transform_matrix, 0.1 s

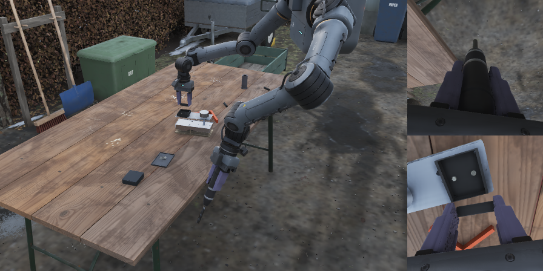R 538 -418 152, 0 0 -100, 94 -34 0, 48. L 406 372 193, 36 21 -91, -50 86 0, 33. Base. Camera 455 1443 975, -1 -88 -48, -100 1 0
right matrix: 0.341 0.940 -0.001 0.538 0.940 -0.341 -0.002 -0.418 -0.002 0.000 -1.000 0.152; gripper: 0.048
left matrix: -0.783 -0.505 0.363 0.406 -0.458 0.863 0.212 0.372 -0.420 -0.001 -0.907 0.193; gripper: 0.033
base: 0.000 0.000 0.000

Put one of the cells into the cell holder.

right matrix: 0.341 0.940 0.001 0.539 0.940 -0.341 -0.001 -0.418 -0.001 0.001 -1.000 0.153; gripper: 0.038
left matrix: -0.782 -0.505 0.365 0.407 -0.458 0.863 0.213 0.372 -0.423 0.000 -0.906 0.195; gripper: 0.000
base: -0.024 0.000 0.051
